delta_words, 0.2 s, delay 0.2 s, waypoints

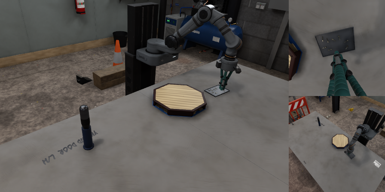R 527 670 1234, -1 100 0, 42 0 91, 6. Base. Camera 715, 2 52 85, 100 -4 0

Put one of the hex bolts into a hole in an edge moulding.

R left 38 up 39 away 5 close 2 B500500500
